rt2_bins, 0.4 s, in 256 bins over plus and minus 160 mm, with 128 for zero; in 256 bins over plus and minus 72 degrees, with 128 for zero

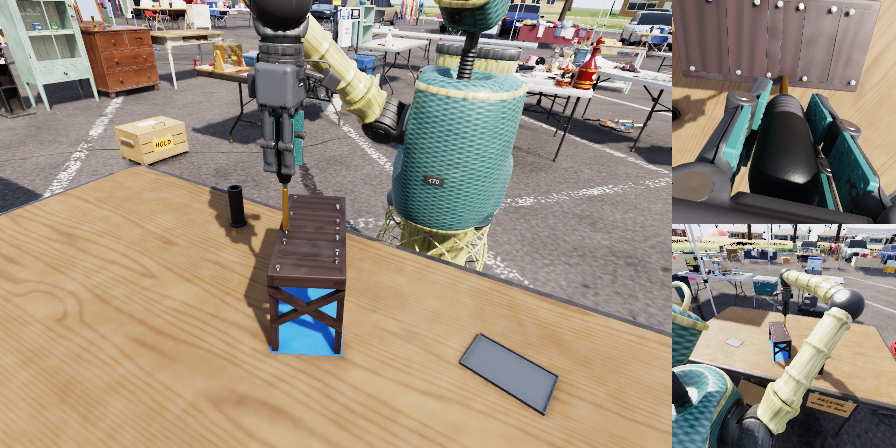R 770 -158 337, 0 -1 -100, 97 24 0, 33. Base. Camera 1244 162 564, -77 -36 -53, -45 89 5

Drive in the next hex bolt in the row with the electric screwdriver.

0 127 130 127 128 128 128 202 128 128 128
